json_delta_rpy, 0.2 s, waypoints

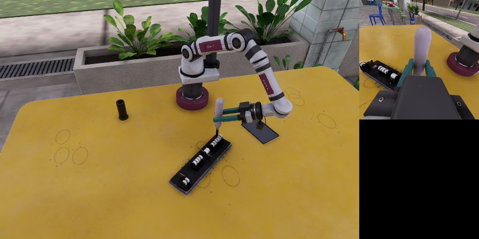R 320 30 163, -39 -85 -35, -91 42 0, 30. Camera 1053 -237 860, -73 11 -68, 18 98 -2

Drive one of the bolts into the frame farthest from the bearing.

{"arm": {"position": {"x": 1.8, "y": 1.4, "z": -0.1}, "rotation": {"roll": -0.1, "pitch": -0.3, "yaw": 0.0}, "grip": 0.00}}
